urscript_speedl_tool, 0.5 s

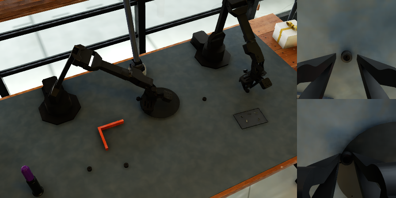R 0 1281 1025, 0 100 2, 7 -2 100, 20. L 538 1284 1184, -1 100 1, 88 0 47, 36. Camera 1310, 0 76 65, 100 0 0

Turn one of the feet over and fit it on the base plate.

speedl(in_tool([-0.002, 0.000, 0.011, 0.00, 0.00, 0.00]), a=5) # right
rq_move(198) # right
speedl(in_tool([-0.003, 0.000, 0.016, 0.00, 0.00, 0.00]), a=5) # left
rq_move(117) # left
